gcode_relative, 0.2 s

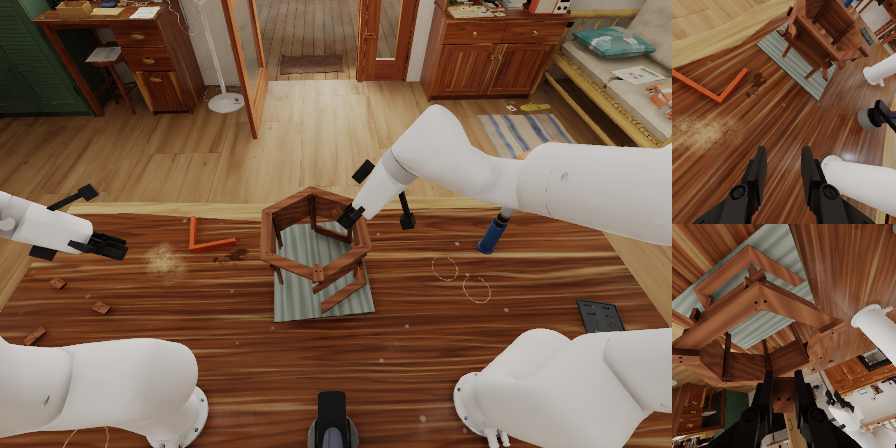R 384 -52 270, 0 55 -83, -89 38 26, 21. L 343 460 235, 10 -68 -73, -71 -56 42, 36. Camera -83 -3 804, 64 -2 -77, -4 -100 0

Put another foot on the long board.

T1 G91 G1 X-5.0 Y-14.4 Z-9.6 A-7.9 B-0.3 C0.3 S0.1
T2 G91 G1 X-14.9 Y42.6 Z-18.8 A6.3 B1.6 C1.5 S35.9
